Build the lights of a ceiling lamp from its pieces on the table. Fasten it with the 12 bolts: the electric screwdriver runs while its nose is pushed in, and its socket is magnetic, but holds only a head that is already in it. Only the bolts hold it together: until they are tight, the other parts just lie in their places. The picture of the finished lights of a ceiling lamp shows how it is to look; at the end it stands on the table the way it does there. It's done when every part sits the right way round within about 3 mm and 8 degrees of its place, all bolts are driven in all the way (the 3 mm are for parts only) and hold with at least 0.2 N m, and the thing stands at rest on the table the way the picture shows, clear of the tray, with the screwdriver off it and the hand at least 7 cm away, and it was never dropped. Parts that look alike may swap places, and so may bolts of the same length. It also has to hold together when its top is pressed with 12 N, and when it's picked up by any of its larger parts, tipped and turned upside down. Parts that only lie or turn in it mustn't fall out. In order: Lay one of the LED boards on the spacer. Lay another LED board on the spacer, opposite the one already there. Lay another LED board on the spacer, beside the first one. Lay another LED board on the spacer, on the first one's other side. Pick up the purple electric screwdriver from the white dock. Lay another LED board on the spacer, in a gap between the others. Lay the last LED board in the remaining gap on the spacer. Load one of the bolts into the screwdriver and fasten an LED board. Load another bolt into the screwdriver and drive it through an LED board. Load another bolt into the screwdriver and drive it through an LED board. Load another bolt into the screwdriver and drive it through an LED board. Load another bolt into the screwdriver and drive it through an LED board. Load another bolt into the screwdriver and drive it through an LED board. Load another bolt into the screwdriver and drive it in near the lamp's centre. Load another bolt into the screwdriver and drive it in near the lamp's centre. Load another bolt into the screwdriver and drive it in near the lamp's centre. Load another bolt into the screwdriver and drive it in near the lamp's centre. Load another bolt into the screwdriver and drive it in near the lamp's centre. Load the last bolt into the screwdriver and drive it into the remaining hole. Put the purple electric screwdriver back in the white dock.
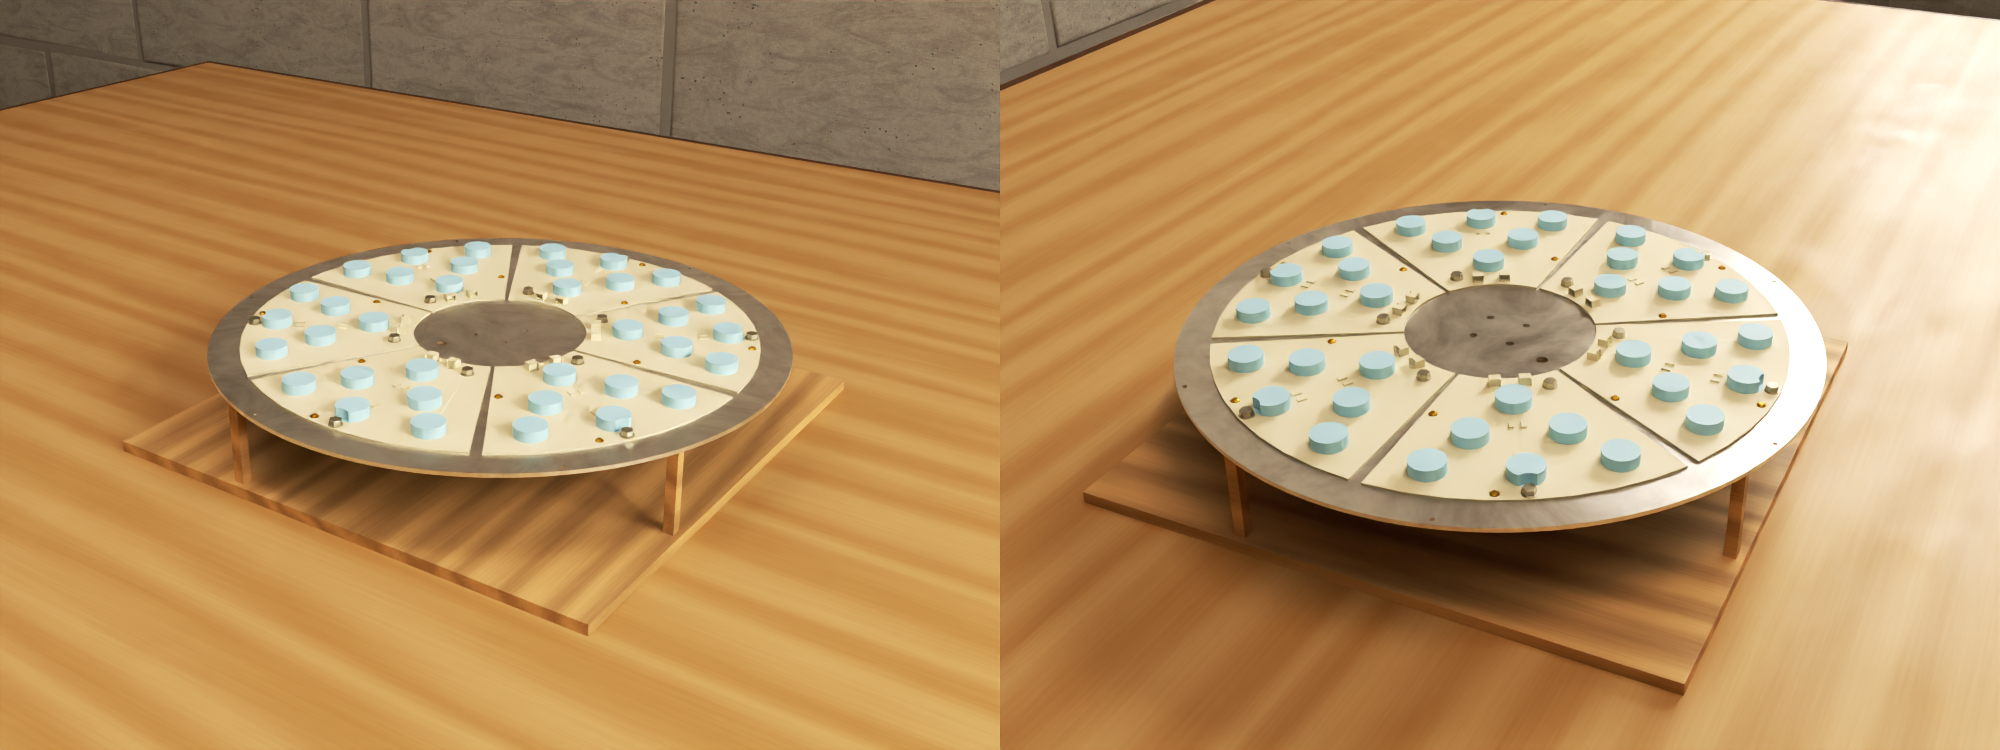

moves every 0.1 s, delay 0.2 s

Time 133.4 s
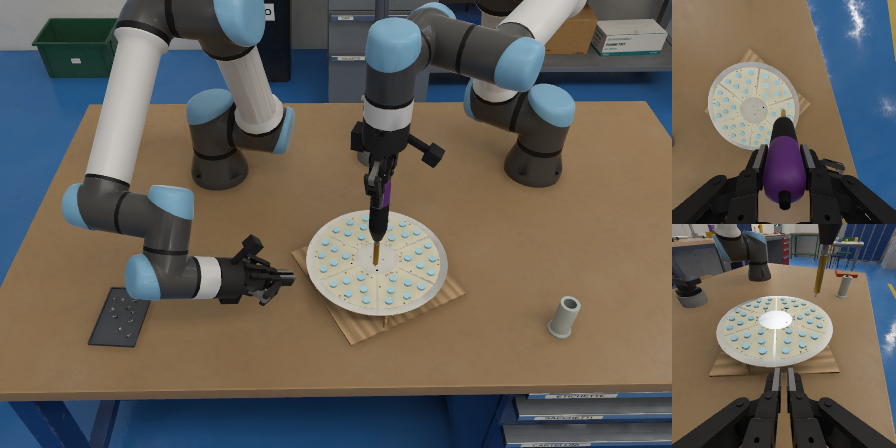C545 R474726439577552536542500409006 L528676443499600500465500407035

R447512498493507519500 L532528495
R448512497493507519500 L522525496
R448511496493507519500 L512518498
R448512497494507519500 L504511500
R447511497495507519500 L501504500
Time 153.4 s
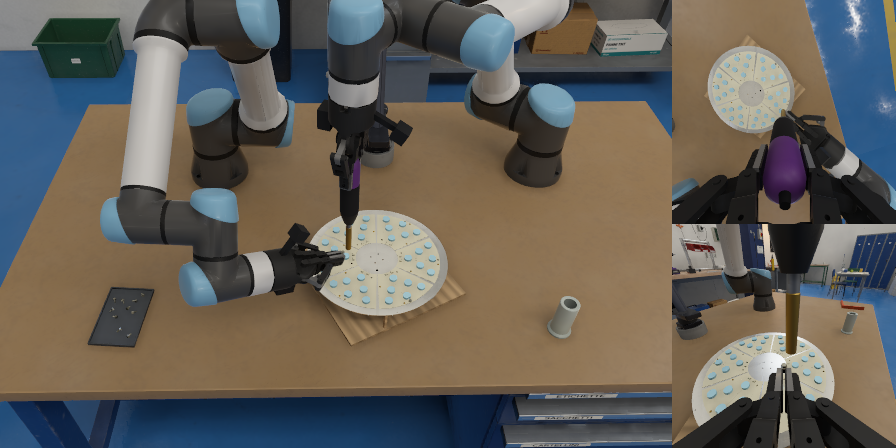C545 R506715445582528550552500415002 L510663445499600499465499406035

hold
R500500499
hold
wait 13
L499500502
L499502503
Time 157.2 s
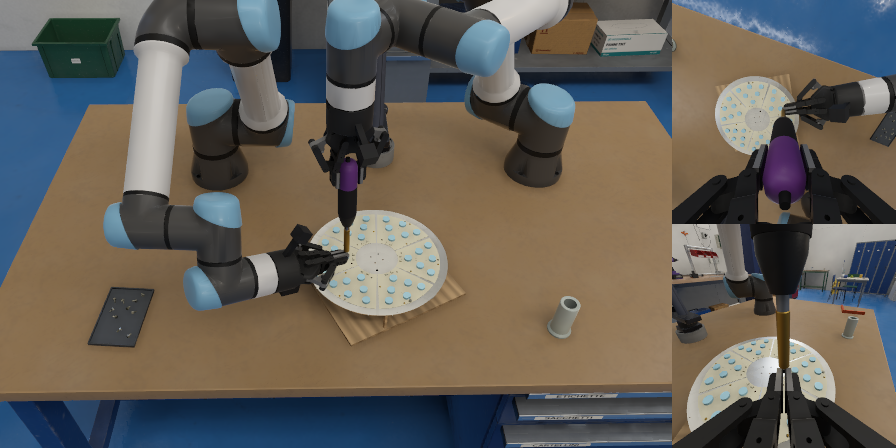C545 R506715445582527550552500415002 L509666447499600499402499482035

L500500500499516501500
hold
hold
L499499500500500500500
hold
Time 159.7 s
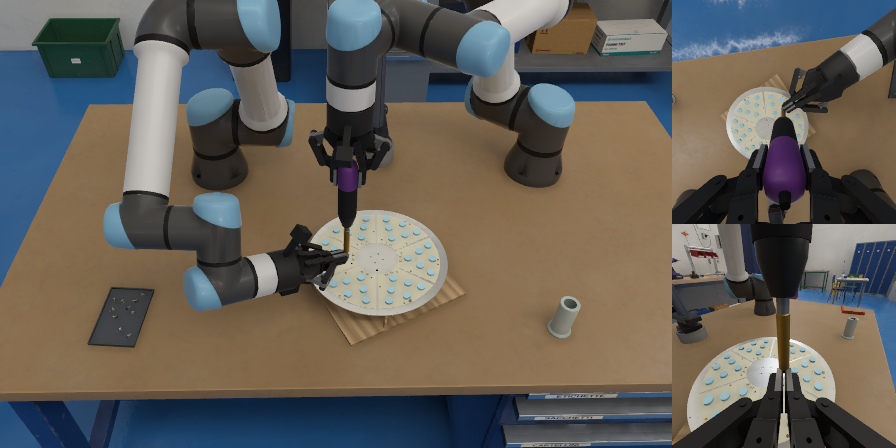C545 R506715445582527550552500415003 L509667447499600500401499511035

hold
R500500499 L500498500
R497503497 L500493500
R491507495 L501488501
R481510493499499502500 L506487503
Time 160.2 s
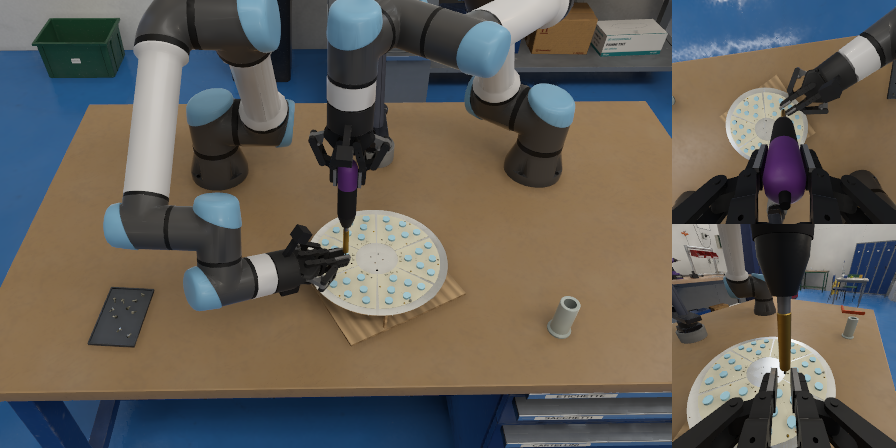C545 R506715444582527550552500415014 L509666447499600499401499511035

R471513491498499504500 L513491505
R461514491496499507500 L523500509
R455514492493498510494 L531510513
R451512493491497513500 L537516516
R449512494491497515500 L540519518
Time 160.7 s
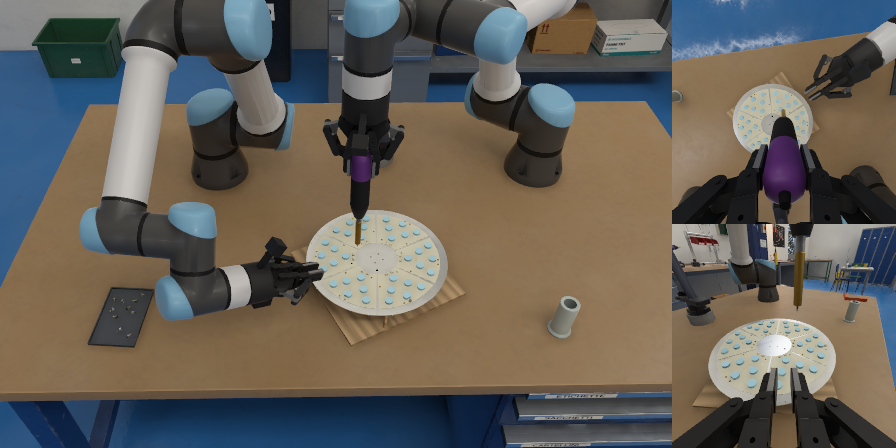C545 R488722440578538550554500416006 L518665451498600499401498511035

R450511493490497515500 L541521518501500499500
R450512494490496515500 L541521518
R450511495490496515500 L541520517
R450511494490497515500 L541519517500500500500
R449511494489497515500 L541521518
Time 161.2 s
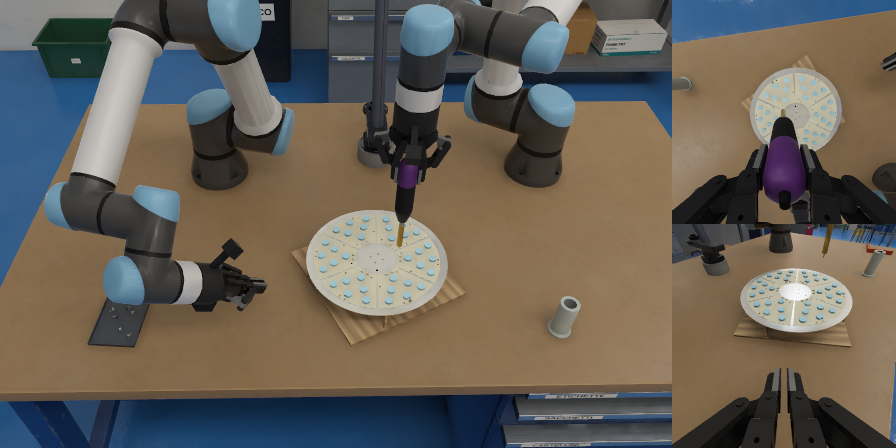C545 R460729436562564545558500419006 L541677461498600500401498511035

R450511495489497515500 L537522517
R450511494489497515500 L530523513
R451511494489496515500 L520521508
R449510493489496515500 L511516504
R449509493489497514500 L504510501
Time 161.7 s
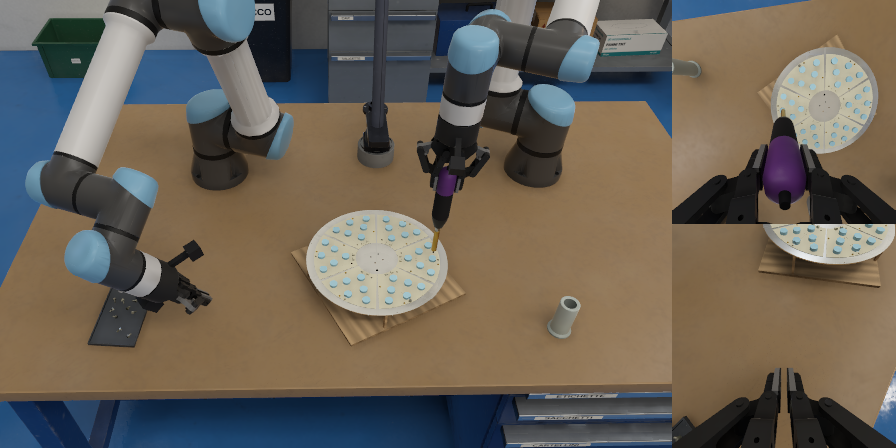C545 R432735433540586532563500422006 L559690468498600500401498511035

R449511493488497514500 L501504500
R450512493488497515500
R449512493488497515500
R452512493488497514500
R460514494489497512500
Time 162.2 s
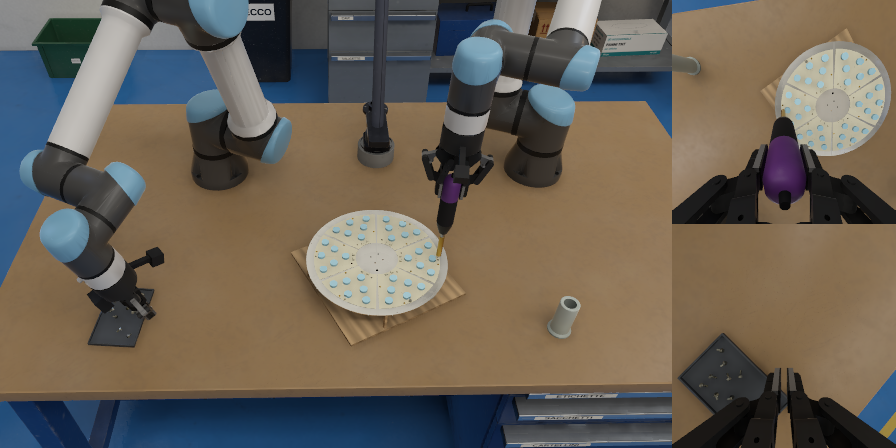C545 R404741429516598514567500426006 L560693469498600500401498511035

R469515496491497511500
R482513498493498508500
R492510499495499505500
hold
R500502500
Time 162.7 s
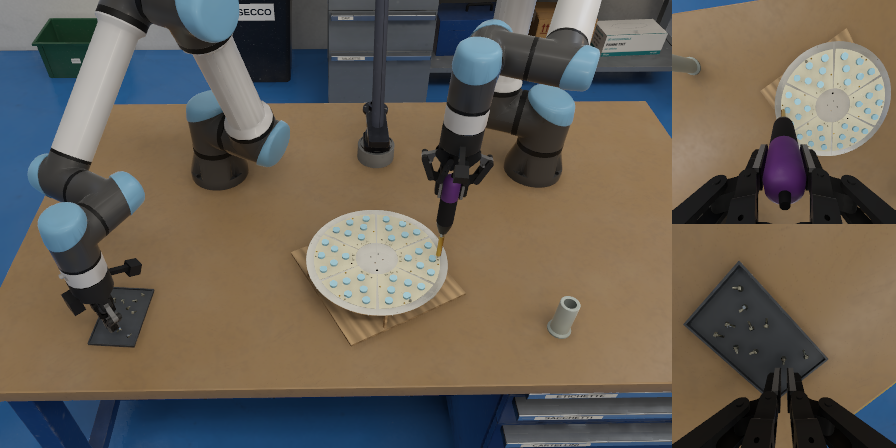C545 R390748427501600500570500428006 L560693469498600500401498511035

hold
hold
hold
hold
hold
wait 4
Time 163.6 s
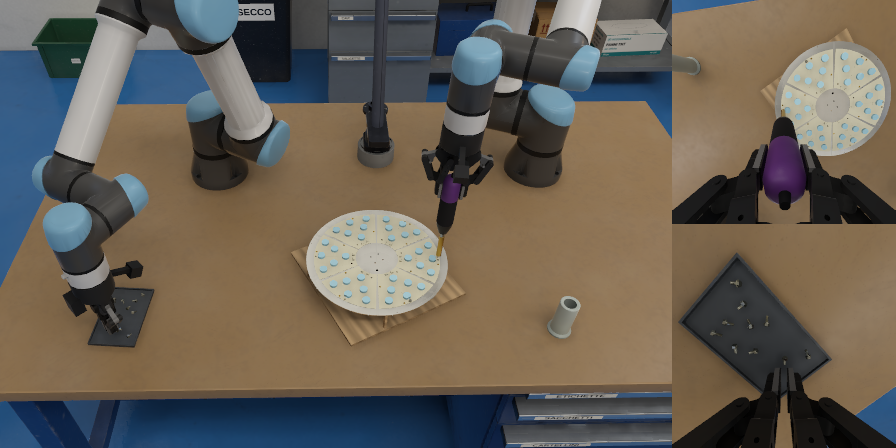C545 R390748427500600500570500428006 L560693469498600500401498511035

hold
hold
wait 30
R500502499 L500501501
R500504499 L501502501
R500505499 L501503501
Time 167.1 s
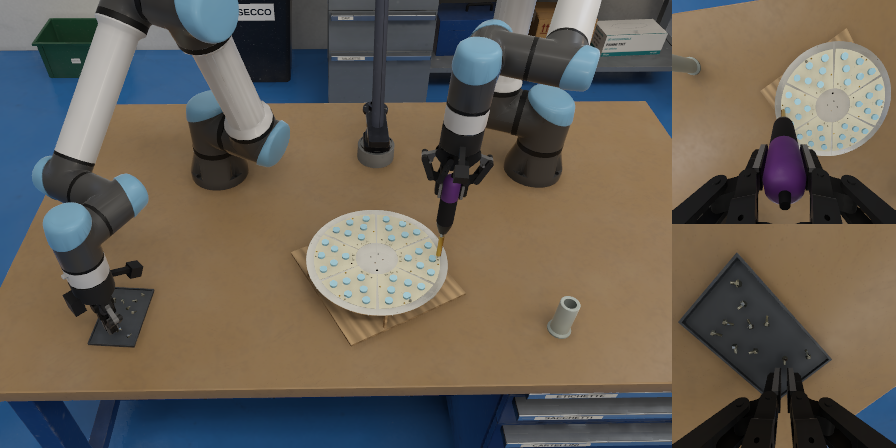C545 R390748427500600500570500428006 L560693469498600500401498511035

R500505500 L501503501
R500505500 L500503501
R500504500 L500502500
R500503500 L500502500
L500502500
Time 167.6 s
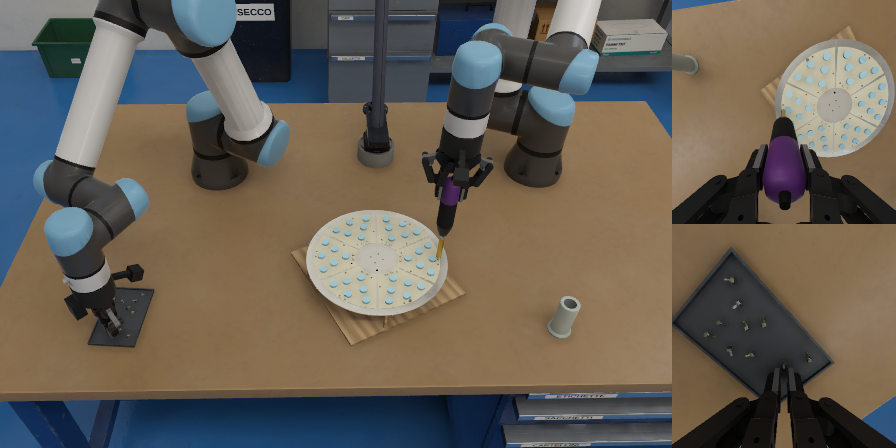C545 R390751427500600500570500428006 L560695469498600500401498511035

R500501500
hold
hold
hold
hold
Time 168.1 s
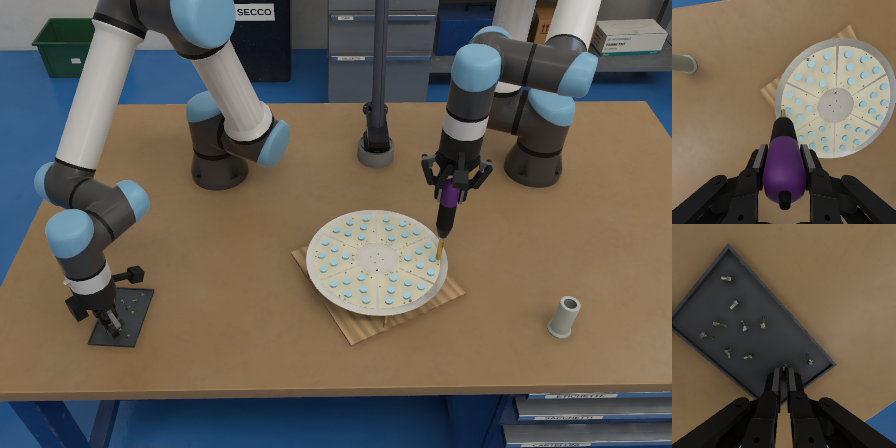C545 R390752427500600500570500428006 L560696469498600500401498511035

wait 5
L500501500
L500503500
L500505500
hold
L500504500
hold
hold
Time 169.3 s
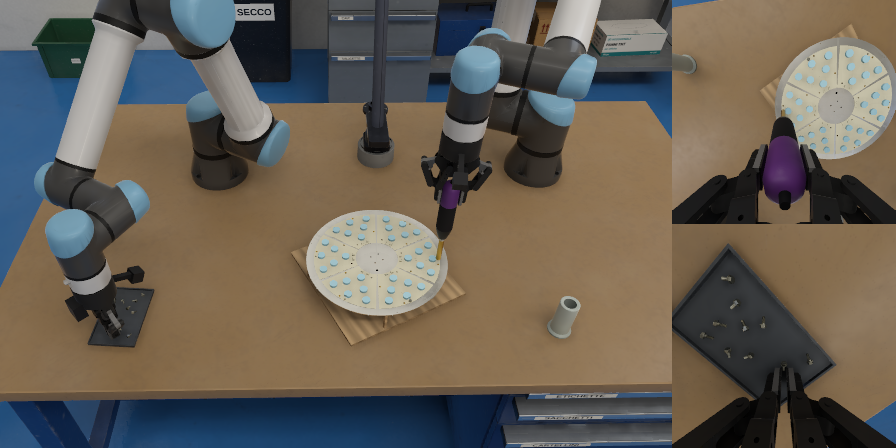C545 R390752427500600500570500428006 L560697469499600500401499511035

L500504500
hold
L500504501
hold
L500504500
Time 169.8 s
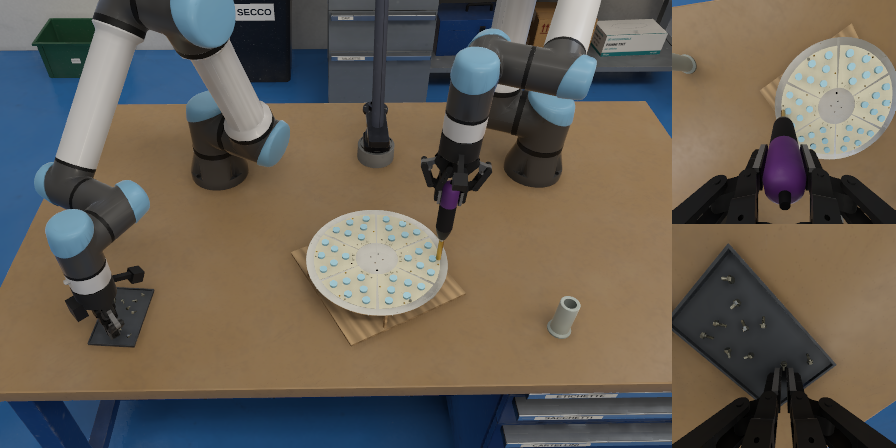C545 R390752427500600500570500428006 L560697469499600500401499511035

L500504500
hold
L500504501
hold
L500504500
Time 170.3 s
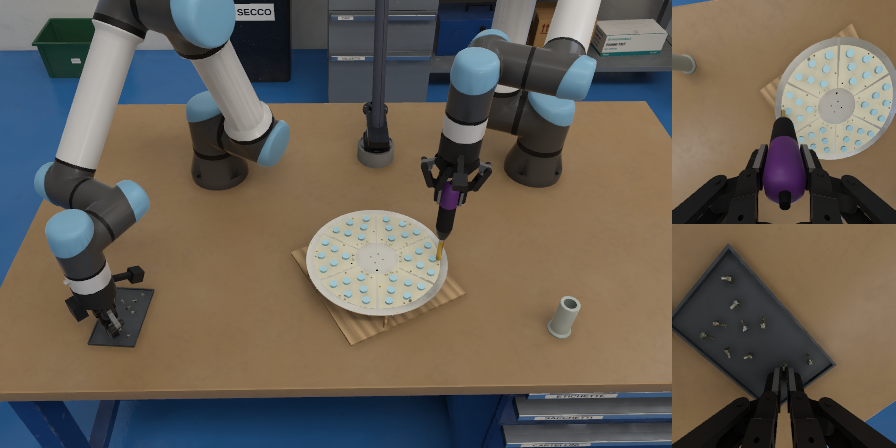C545 R390752427500600500570500428006 L560698469499600500401499511035

L500505500
hold
hold
hold
hold
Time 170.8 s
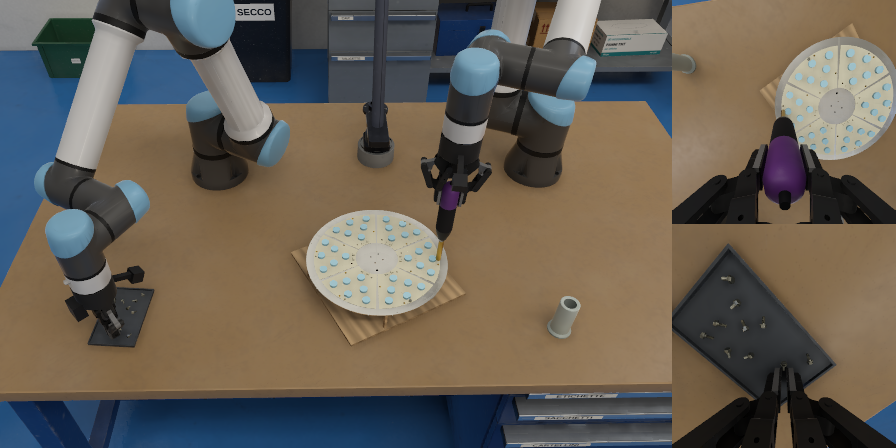C545 R390752427500600500570500428006 L560698469499600500401499511035

hold
hold
hold
hold
L500504500
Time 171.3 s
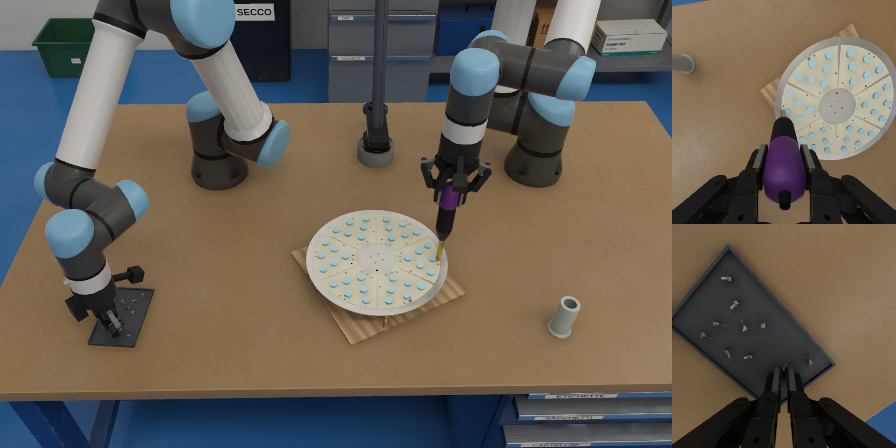C545 R390752427500600500570500428006 L560698469499600500401499511035

hold
L500505501
hold
hold
hold
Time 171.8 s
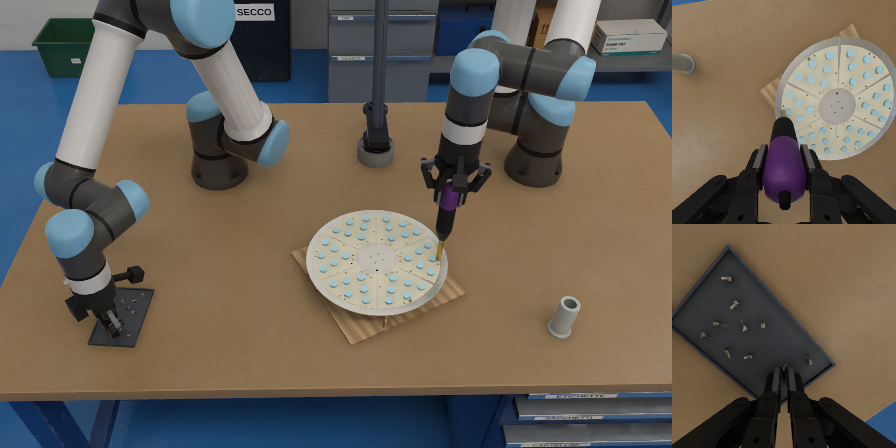C545 R390752427500600500570500428006 L560698469499600500401499511035

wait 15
R499500500 L500503500
R499500500500501501500 L500501500
L500499500
R501500501 L500498501500498500500
R501500502 L500498501
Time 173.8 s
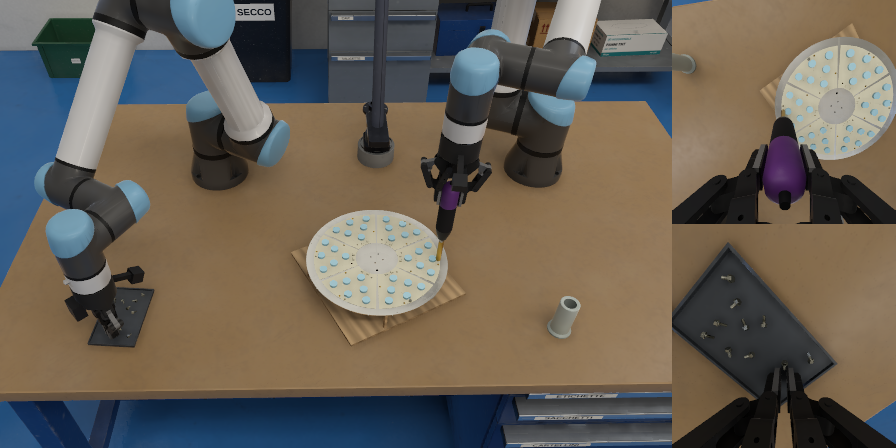C545 R390752427499600500569501428006 L560697469499600500401499511035

R500500503 L500498501500499500500
R500500502 L501497500
R500500501500500500494 L500496500
L500495500
R500500500 L500495500500499500500
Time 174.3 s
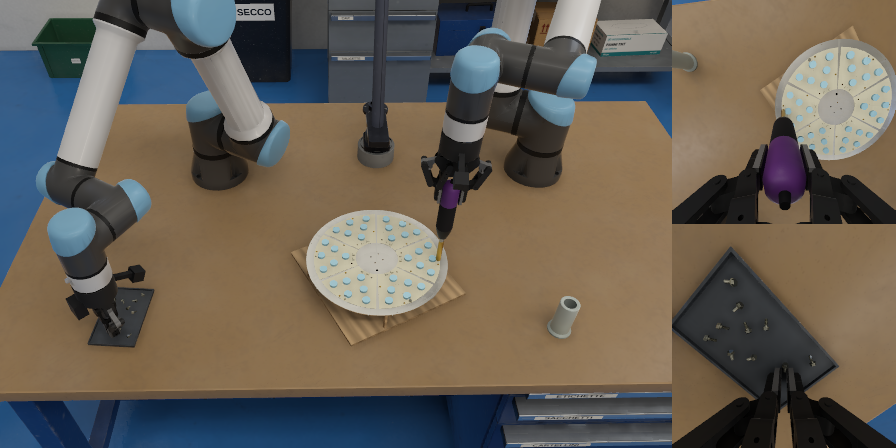C545 R390752428499600500569501428002 L560697469499600500400499509035

hold
L500498500
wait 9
R500496500 L500495500
R501491500 L499489499
R509485501502500498500 L492481496
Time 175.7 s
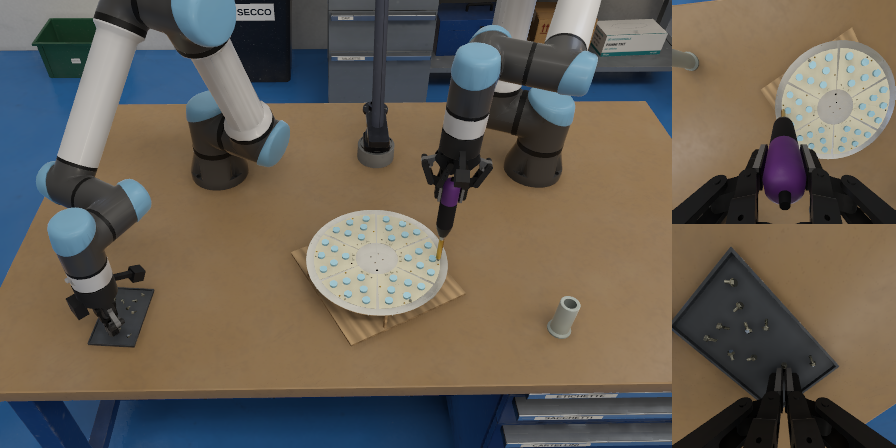C545 R390752428499600500569501428002 L560695469499600500400499508035

R521481503504501495500 L483475492500501500500
R533480504507502493500 L474473487
R544482506509502490500 L466472483
R550485507511502488500 L462474482501501500500
R551486506512502487500 L461475481
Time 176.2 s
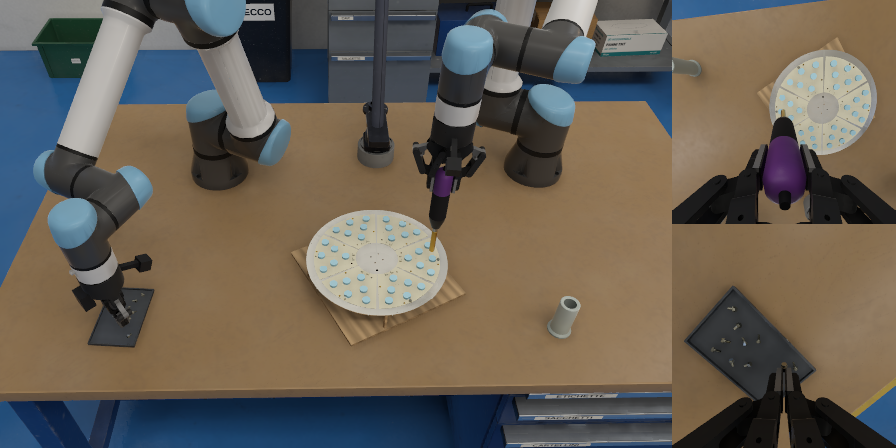C545 R401743429507600507568501427002 L551684465499600500400499509035

R551486506512503486500 L461475481
R551486507511503486500 L461474481500501501500
R550486507511503486500 L461475482
R551486507511503486500 L461475481
R552485506511503486500 L463477482499501500500
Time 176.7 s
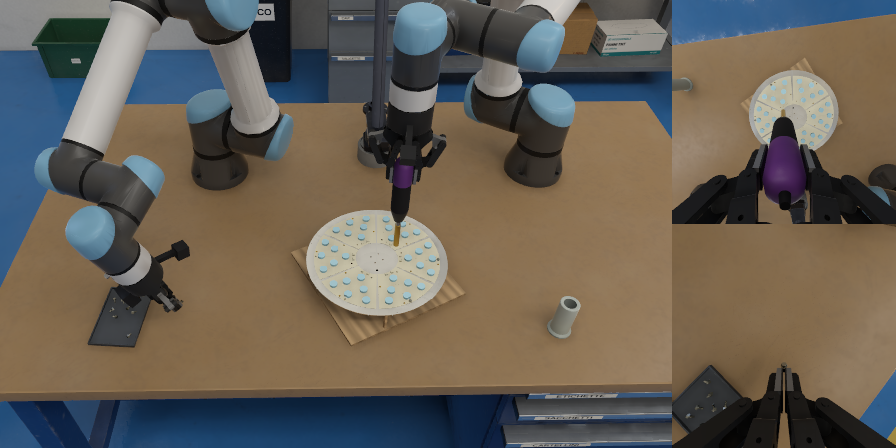C545 R429735433529592525565500424002 L530670455499600501401499511035

R551486505511503486500 L466481484
R551486506511503485500 L472488486
R551486506510503485500 L480497490
R550486506510503485500 L489504494
R550487506510503485500 L496508498
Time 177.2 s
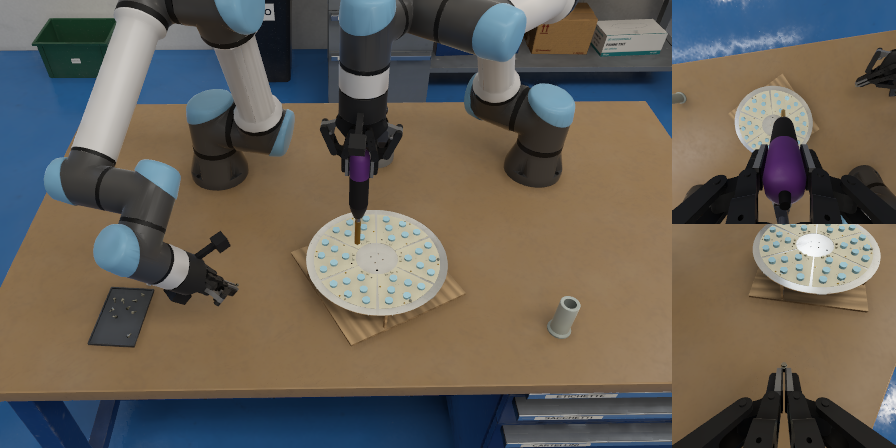C545 R457727437552576540561500420002 L511660446500600500401500512035

R551486506510503485500 L499506500
R550486506510503485500
R550486506510504485500
R549487506510504485500
R544489507509503486500 L500499500501501500500
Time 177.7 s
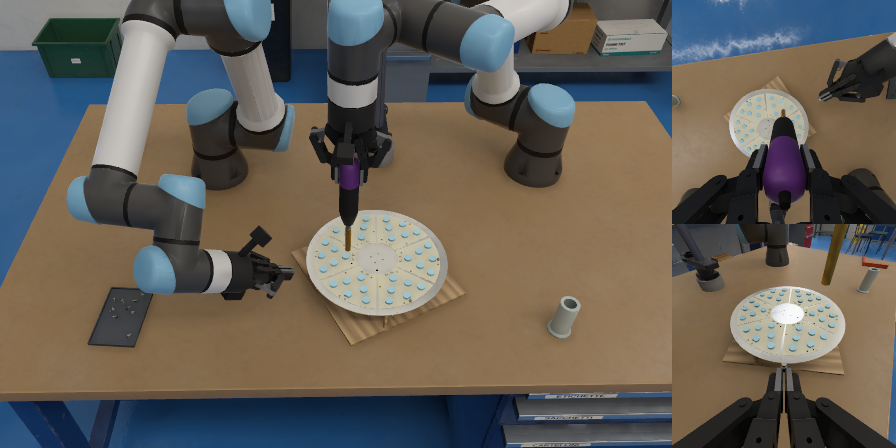C545 R485719440571552548557500418002 L509663445499600500401499511035

R536492507508503487500
R526495507506502490500 L500499499500500500500
R516498505503502494500
R508500503501501497500 L500499500
hold
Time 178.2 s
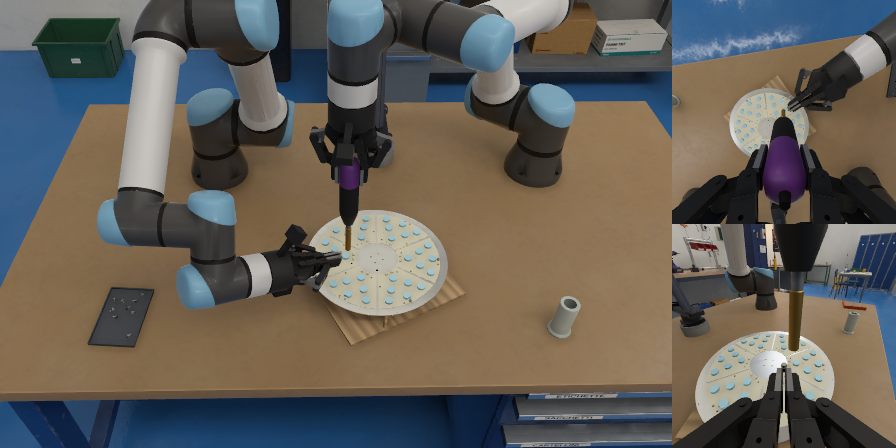C545 R505715444581529550553500415002 L509663445499600500401499512035

hold
hold
R500500500
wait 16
L500500502
L500501504
L500502505
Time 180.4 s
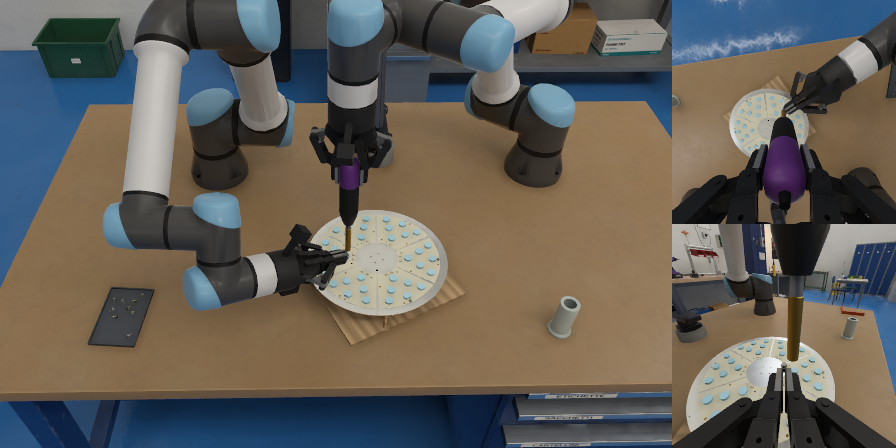C545 R506715445582527550552499415002 L509664445499600500401499512035

L500503505
L499504504
R500499500 L499503502
L500502500
hold
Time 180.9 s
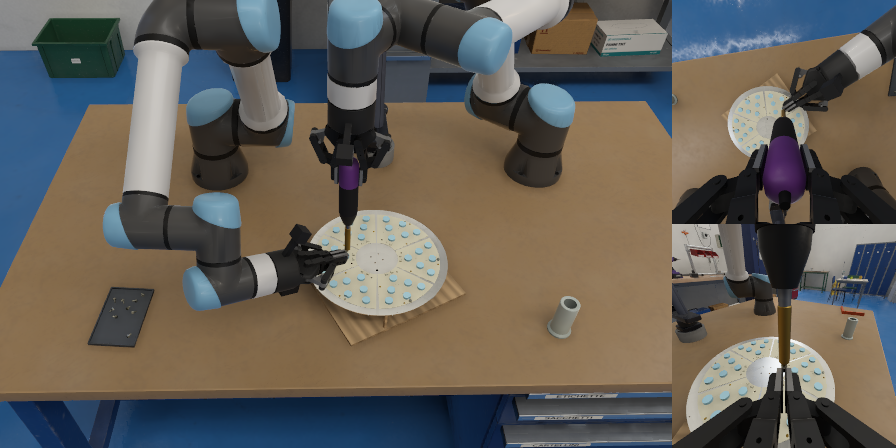C545 R506715445582527550552499415002 L509666447499600500401499512035

L500501499
L499501499
L498501499
L498501499500499500500
L499501500500493500500
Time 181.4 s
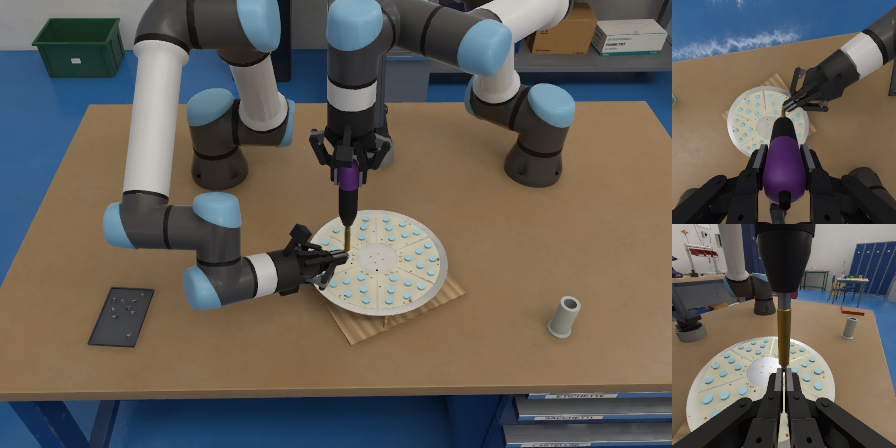C545 R506715445582527550552499415002 L509666447499600501401499512035

L500501500500485500500
L501501500500475500500
L501501500500467500500
L500501500500463500500
L500501500500462500500
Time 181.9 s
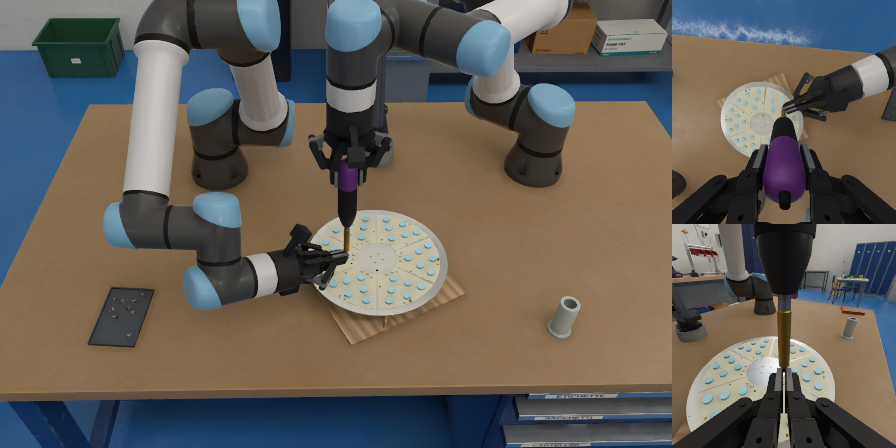C545 R506715445582527550552499415002 L509666447499600500403499476035

L500501500501462500500
L500500500501461500500
L500501500501461499500
L500501500501463500500
L501501500501475500500
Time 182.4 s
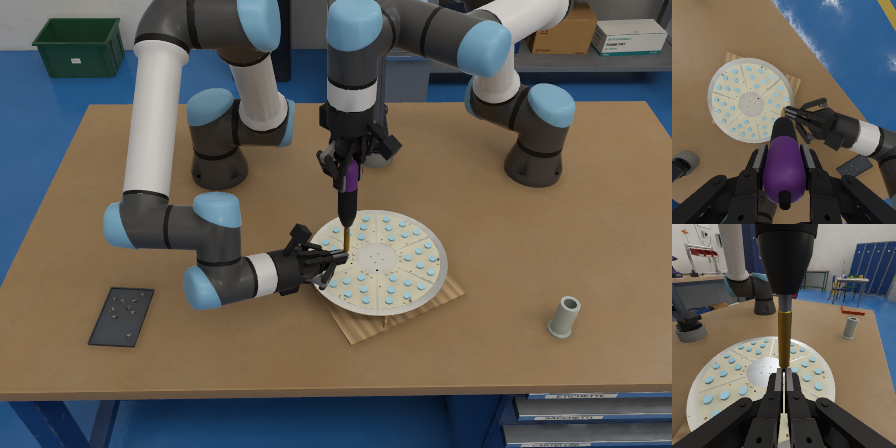C545 R506715445582527550552499415002 L509666447499600500445499417035

hold
hold
L500501501500500500500
hold
hold
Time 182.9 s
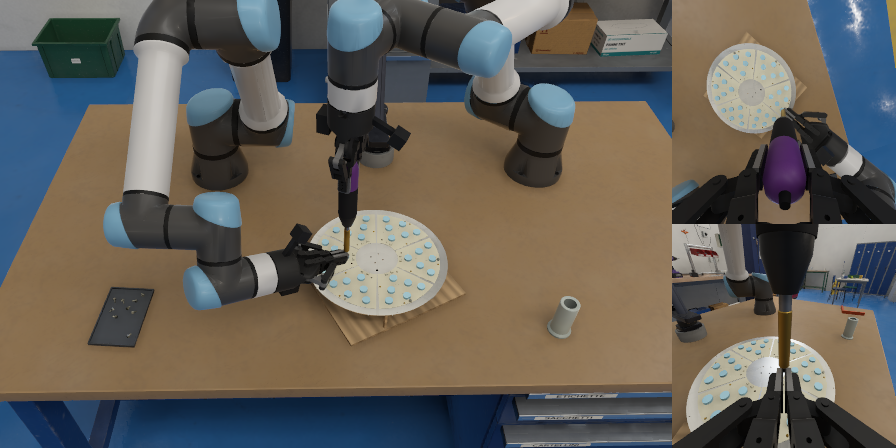C545 R506715445582527550552499415002 L509666447499600500464499407035

hold
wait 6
L500501500501501500500
L500500500501508499500
L500499500500517499500
L500499501500527500500
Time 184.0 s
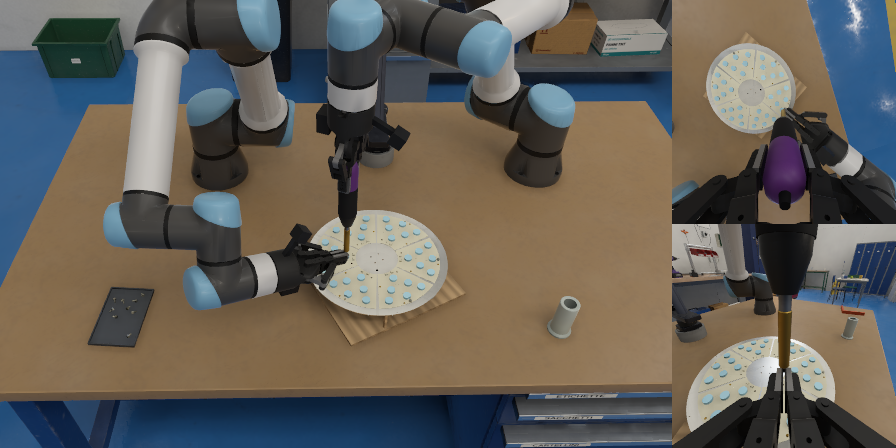C545 R506715445582527550552499415002 L509666446499600500460499409035

L500500500500534500500
L500500500500538499500
L500500500500538499500
L501500501499538499500
L501500501499538500500
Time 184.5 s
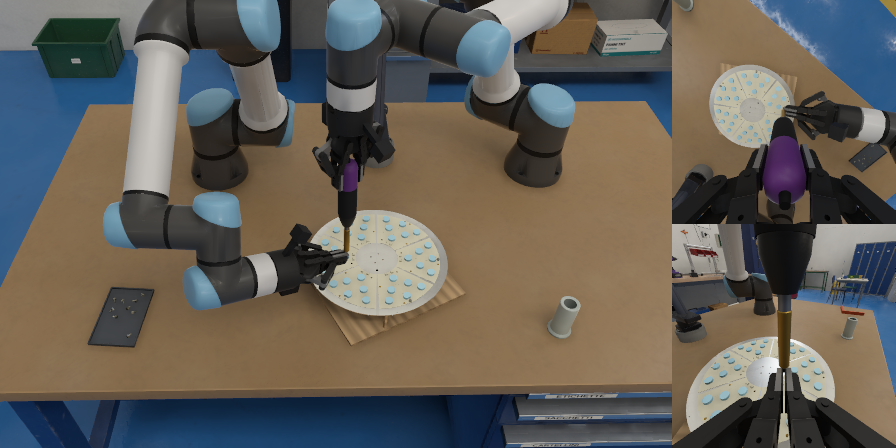C545 R506715445582527550552499415002 L509666447499600500413499451035

L500500500499539499500
L500501499499535499500
L500500500499521499500
hold
hold
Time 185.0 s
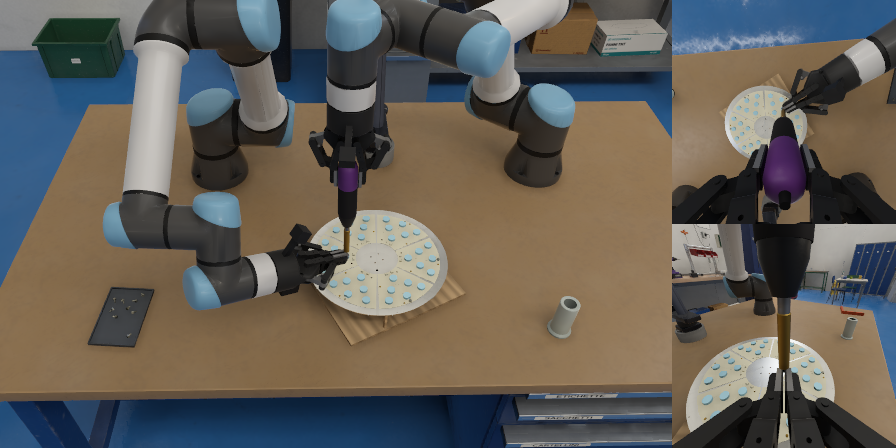C545 R506715445582527550552499415002 L509667447499600500401499511035

hold
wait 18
R500500500501500500514
R500500500501500500508
hold
L500498500
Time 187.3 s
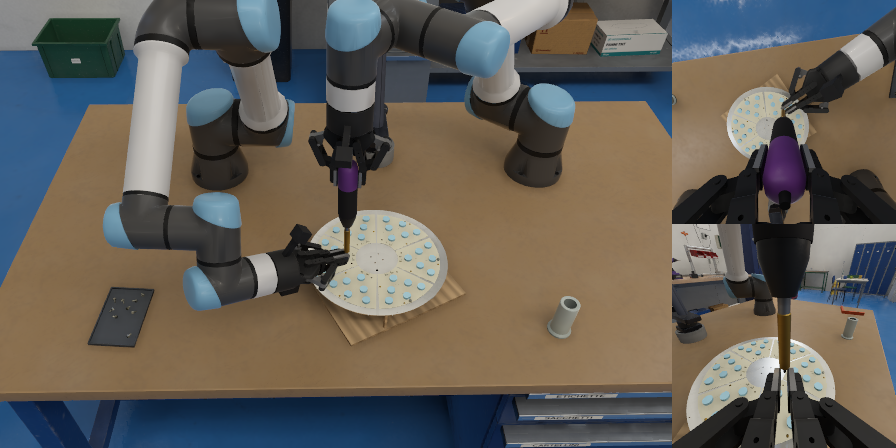C545 R506715445582527550552500415019 L509667447500600499401500511035

hold
R497503498 L500494500
R493506496 L501488501
R485509495499502501500 L504487505
R477513494498506502500 L508489511
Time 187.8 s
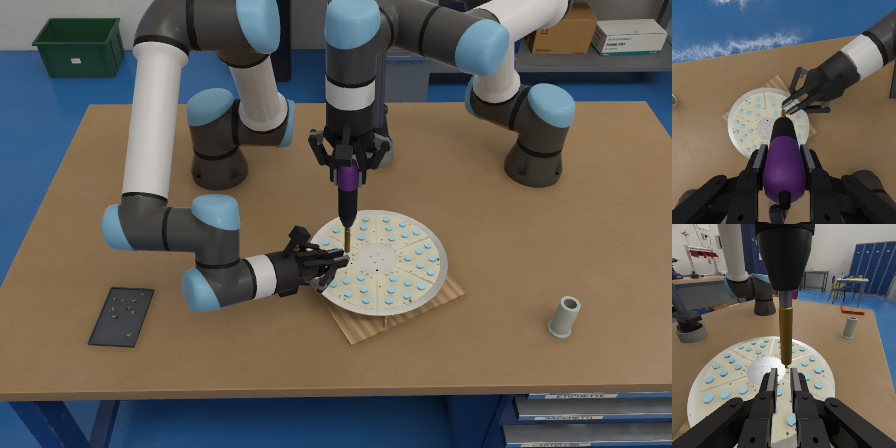C545 R505716444582527550552500415014 L509665447500600499401500511035

R468514494497512505500 L514498521
R461513496496519509496 L521507531
R458511498496524513500 L525515538
R457511499496528516500 L527517541
R457510500497530517500 L528518541
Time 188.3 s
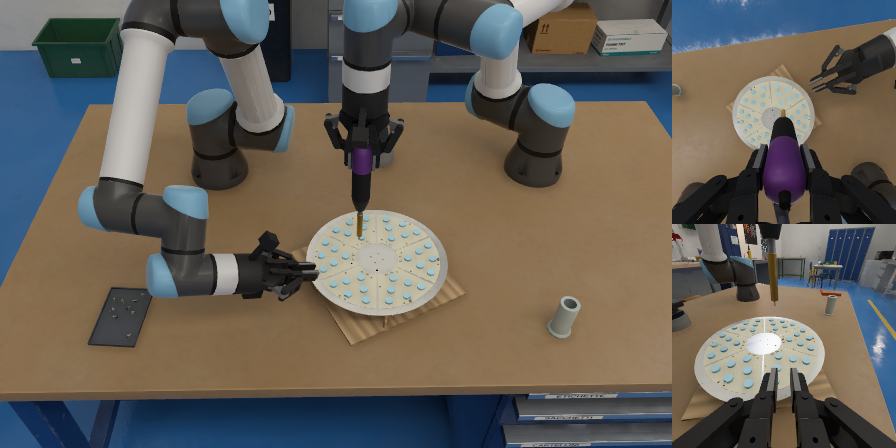C545 R487723441588539526528500404011 L518666460499600499401499511035

R457509501499530517500 L527518539
R457510501501530517500 L526519538
R457510501502530517500 L527519539
R457509501504530516500 L527519539501500500500
R457509501506530515500 L526519538
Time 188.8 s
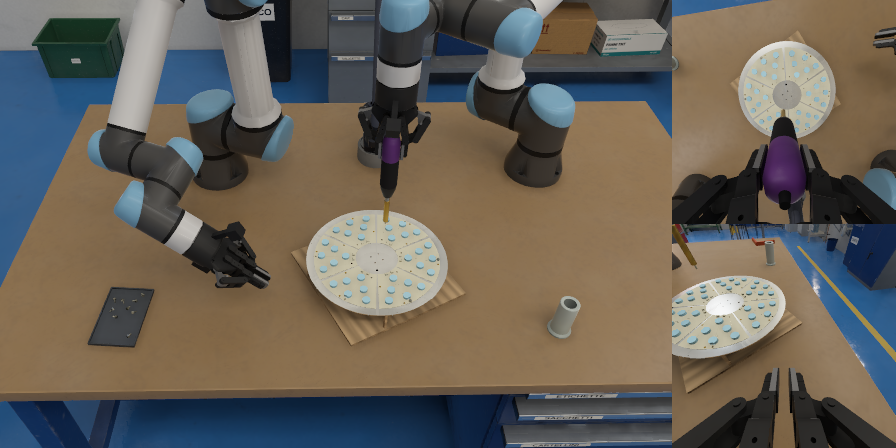C545 R462729441573565479472500404010 L533678482499600499401499511035

R456510501507530515500 L522521532
R455509501509530514500 L516522525
R455509501511530512500 L509519515
R455510501512530511500 L504513506
R454510502513531510500 L501507501
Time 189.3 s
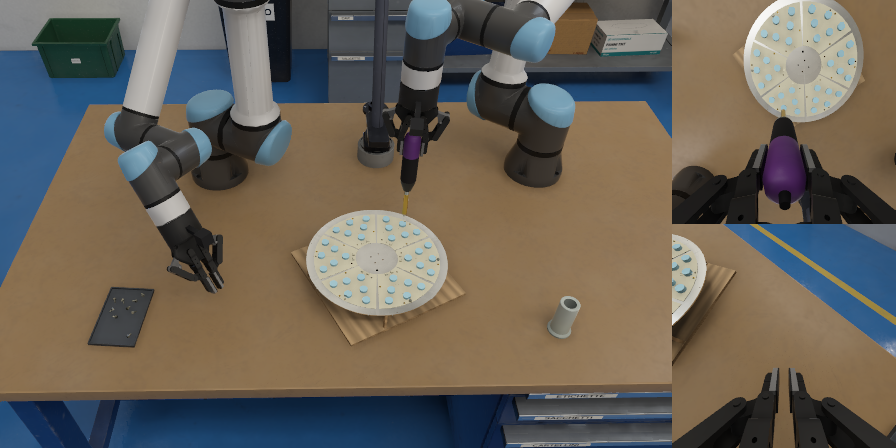C545 R438734442537584460425501433010 L543690498499600499401499511035

R454509502514531509500
R455509503515530507500 L500500500
R456509503515530506500 L500499500
R457510504516529504500
R458511504516529502500
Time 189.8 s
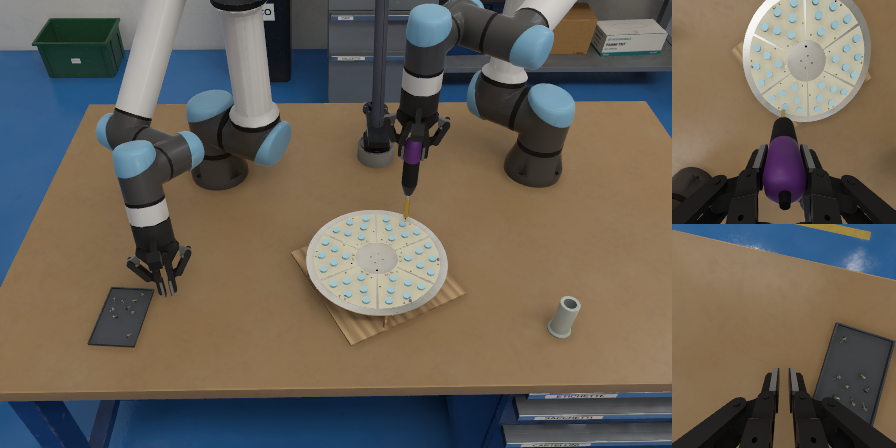C545 R413739443505596473401501485010 L544692498499600500401499511035

R462513503515528500500
R470514503513524499500
R480513502510518499500
R490511500506511499500
R497507500503505500500
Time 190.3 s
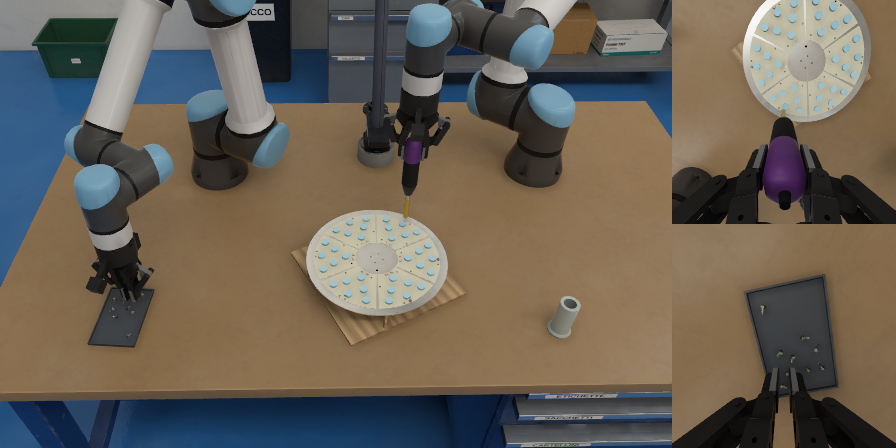C545 R395746445499600497405500531010 L544692498499600500401499512035

hold
R500500500
hold
hold
hold
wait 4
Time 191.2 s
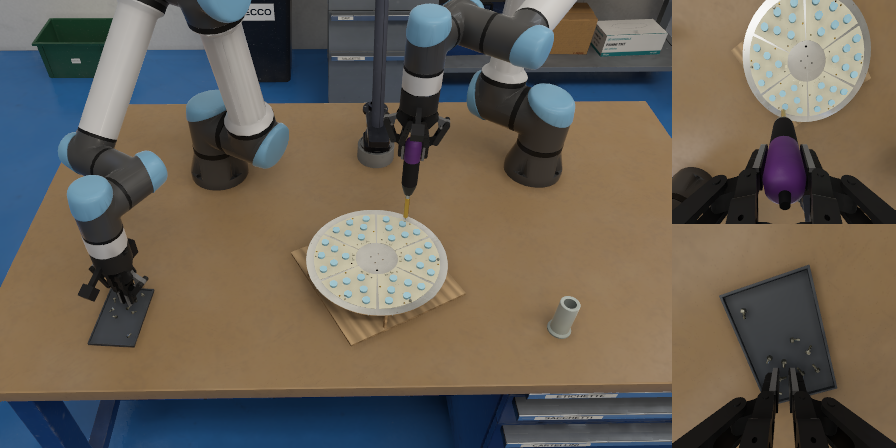C545 R394748445499600500406499535010 L544692498499600500401499511035

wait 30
R500502500 L500500501
R500504500 L500502502
R500505500 L500503502
R500505499 L500503501
R500505500 L500504501
R500504500 L500504500
R499503500 L500503500
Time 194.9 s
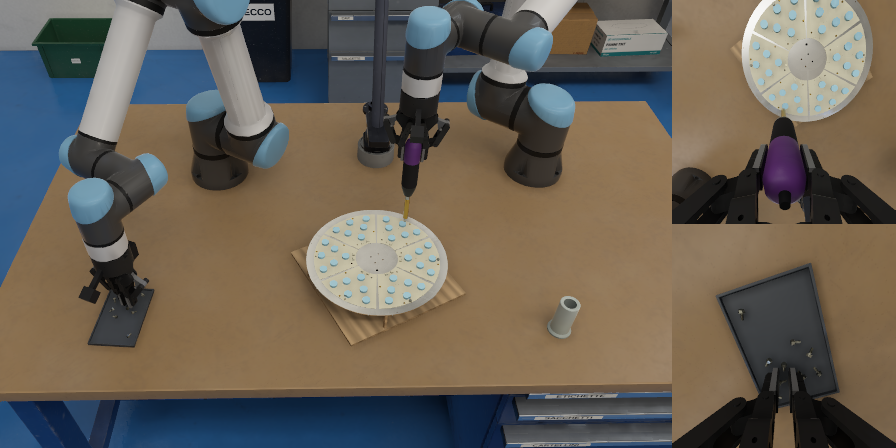C545 R394750445499600500406499535010 L544694499499600500401499511035

R500502500
R500501500 L500500500
hold
hold
hold
hold
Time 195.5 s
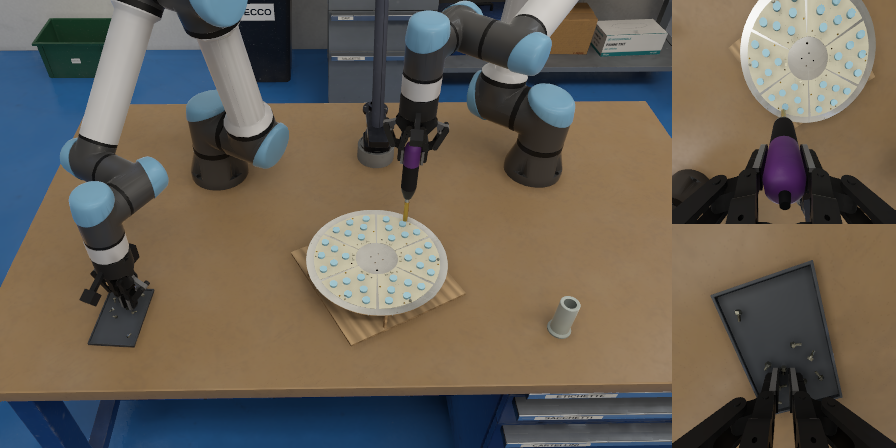C545 R394751445499600500406499535010 L544696499499600500401499511035

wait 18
L500501500
L500504500
L500505500
L500505500
hold
hold
